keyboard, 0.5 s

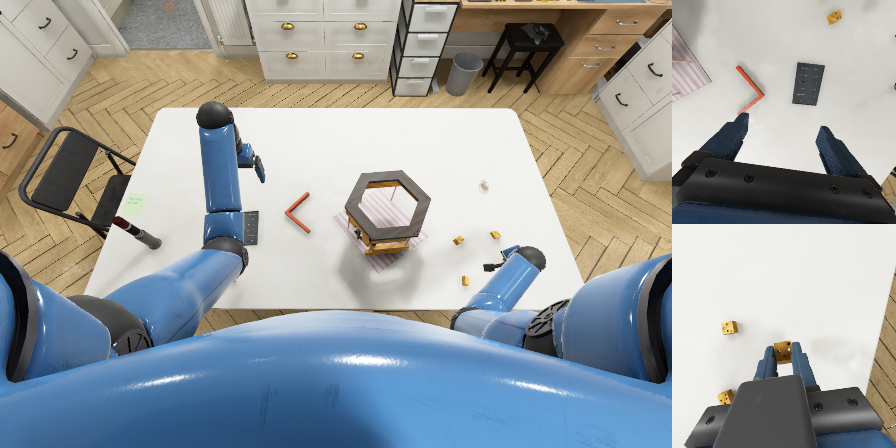R 604 901 288, 37 89 25, 36 11 -93, 24. L -274 674 484, 0 100 -1, -100 0 0, 94. Base. Head 0 64. Camera 976, 0 90 44, 100 0 0

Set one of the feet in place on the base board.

R> a79 r56 w57 i9 e12 j22 x24
